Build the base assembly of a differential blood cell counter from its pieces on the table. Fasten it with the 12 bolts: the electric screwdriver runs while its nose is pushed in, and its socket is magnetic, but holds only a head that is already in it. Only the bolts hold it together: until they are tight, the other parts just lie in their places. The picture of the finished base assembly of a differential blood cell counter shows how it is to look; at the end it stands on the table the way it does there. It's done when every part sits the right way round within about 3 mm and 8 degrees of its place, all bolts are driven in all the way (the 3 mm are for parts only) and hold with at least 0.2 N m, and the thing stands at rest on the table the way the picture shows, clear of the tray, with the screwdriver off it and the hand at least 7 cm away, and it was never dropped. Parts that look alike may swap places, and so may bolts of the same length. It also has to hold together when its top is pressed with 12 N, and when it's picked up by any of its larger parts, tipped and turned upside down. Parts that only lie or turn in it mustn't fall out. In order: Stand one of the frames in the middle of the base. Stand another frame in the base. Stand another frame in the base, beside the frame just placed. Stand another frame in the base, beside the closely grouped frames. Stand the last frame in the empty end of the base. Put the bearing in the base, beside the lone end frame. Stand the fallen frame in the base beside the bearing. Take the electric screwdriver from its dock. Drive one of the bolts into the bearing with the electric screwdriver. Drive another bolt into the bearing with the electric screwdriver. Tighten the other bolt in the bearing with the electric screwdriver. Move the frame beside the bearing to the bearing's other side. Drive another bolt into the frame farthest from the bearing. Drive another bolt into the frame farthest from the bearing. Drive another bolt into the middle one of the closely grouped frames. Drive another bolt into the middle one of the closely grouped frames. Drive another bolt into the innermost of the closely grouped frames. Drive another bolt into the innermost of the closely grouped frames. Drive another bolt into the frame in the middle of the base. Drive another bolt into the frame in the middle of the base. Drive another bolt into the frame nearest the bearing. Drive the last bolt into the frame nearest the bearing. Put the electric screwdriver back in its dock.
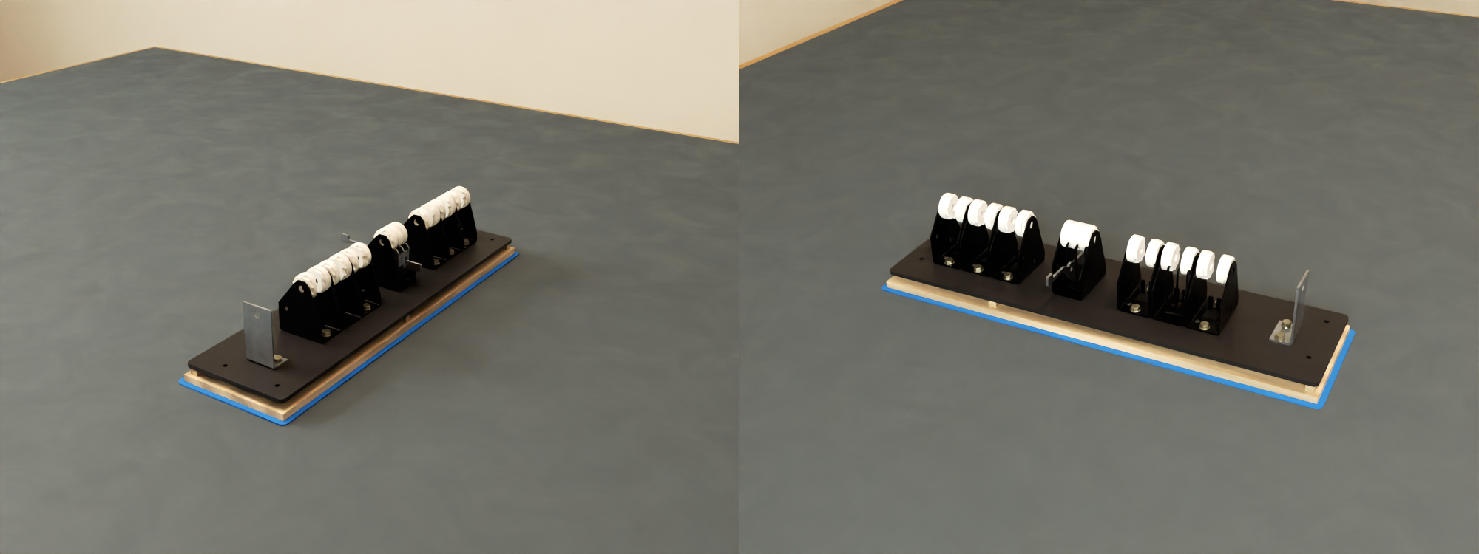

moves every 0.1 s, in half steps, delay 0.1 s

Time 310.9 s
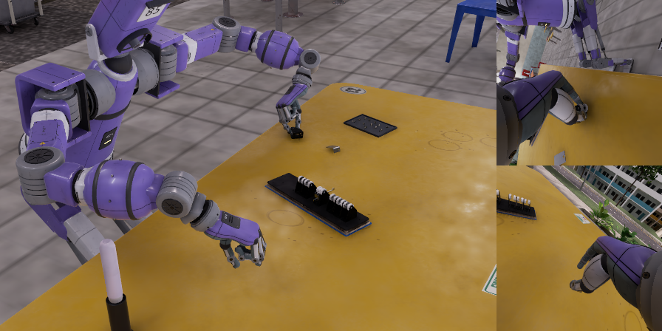C528 R494698518512599508599489495017t515524625i515570625m506543574r490540566e392652532 L529717718520591463588500547006t514469625i516438626m506456567r490460558e475650755

Lm500500505r500500505
Lt501504500m500500505r500500505
Li500498500m500500505r500500504
Lm500500502r500500503
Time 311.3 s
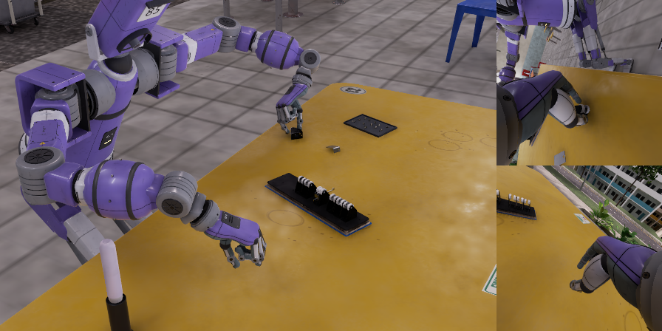C528 R493698518512599508599489495017t515524625i515570625m506543574r490540566e392652532 L529717718520591463588500547017t515475625i515430625m507456573r490460564e475650755

Li500501500m500500502
hold
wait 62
L501492502
L497480505
